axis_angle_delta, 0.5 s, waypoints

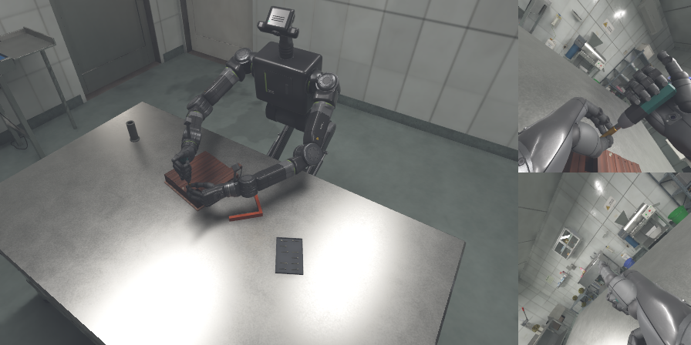R 753 47 228, 31 95 1, 95 -31 2, 0, tips 65 95 79, 22 44 69, 5 41 68, -12 41 68, -29 44 69. L 732 -7 99, 8 -99 -14, -100 -8 0, 6, tips 14 -34 125, 24 -56 125, 6 -56 125, -10 -43 56, -22 -42 51. Base. Camera 1378 736 1059, -61 -40 -68, -56 83 1

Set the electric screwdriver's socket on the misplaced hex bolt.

right position: 0.0 0.0 -0.1; rotation: 0.82 0.31 -0.49 0.2; thumb: -0.1 0.0 0.0; index: 0.0 0.1 -0.2; middle: 0.0 0.1 -0.2; ring: 0.0 0.0 -0.2; little: 0.0 0.0 0.0
left position: -0.1 -0.1 -0.1; rotation: 0.00 0.02 1.00 4.0; gripper: 0.0; thumb: 0.1 -1.1 -0.3; index: -0.1 0.6 -0.2; middle: -0.1 0.3 -0.2; ring: 0.0 0.0 0.0; little: 0.0 0.0 0.0
